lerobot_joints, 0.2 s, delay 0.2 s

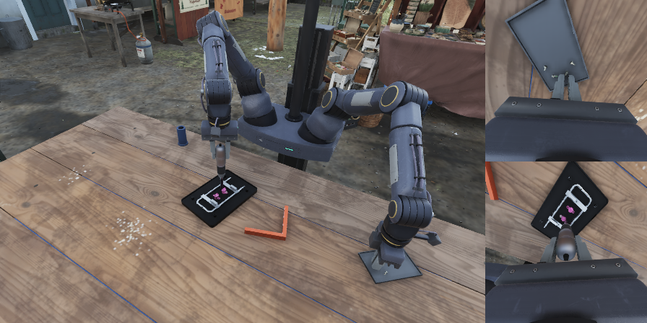R joints -11 41 15 79 -30 72 5, 519 -74 940, -1 0 -100, 52 -86 0, 34. L joints 28 52 2 59 -22 62 -96, 558 472 787, 0 0 -100, 98 20 0, 7. Torso joints 454. Base. Camera 1104 316 1474, -69 -36 -63, -48 88 2
{"right_j1.pos": -11.3, "right_j2.pos": 40.9, "right_j3.pos": 15.1, "right_j4.pos": 79.3, "right_j5.pos": -29.7, "right_j6.pos": 72.2, "right_j7.pos": 4.8, "right_grip.pos": 31, "left_j1.pos": 27.6, "left_j2.pos": 51.7, "left_j3.pos": 1.6, "left_j4.pos": 59.0, "left_j5.pos": -21.9, "left_j6.pos": 61.9, "left_j7.pos": -96.0, "left_grip.pos": 7, "t1.pos": 454.3, "forward.pos": 0.0, "left.pos": 0.0, "turn_left.pos": 0.0}

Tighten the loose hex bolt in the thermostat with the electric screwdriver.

{"right_j1.pos": -11.3, "right_j2.pos": 41.1, "right_j3.pos": 15.0, "right_j4.pos": 79.6, "right_j5.pos": -29.8, "right_j6.pos": 71.8, "right_j7.pos": 4.9, "right_grip.pos": 0, "left_j1.pos": 27.6, "left_j2.pos": 51.7, "left_j3.pos": 1.6, "left_j4.pos": 59.0, "left_j5.pos": -21.9, "left_j6.pos": 61.9, "left_j7.pos": -96.0, "left_grip.pos": 8, "t1.pos": 454.1, "forward.pos": 0.0, "left.pos": 0.2, "turn_left.pos": 0.0}
